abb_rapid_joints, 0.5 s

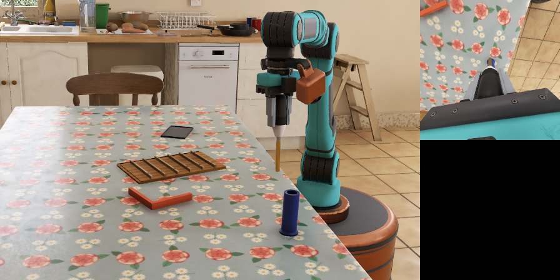R joints -27 23 63 3 92 -53, 793 386 1030, 1 6 -100, -99 17 1, 36. Base. Camera 1828 1266 1395, -64 -70 -30, -74 67 3
MoveAbsJ [-27.1,22.7,62.9,2.7,92.0,-52.9], vmax, fine, tool0;
g_MoveTo 35.8;
Set_base [0.0,0.0,0.0];

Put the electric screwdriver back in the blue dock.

MoveAbsJ [-31.5,30.1,56.2,0.1,93.5,-48.6], vmax, fine, tool0;
g_MoveTo 26.0;
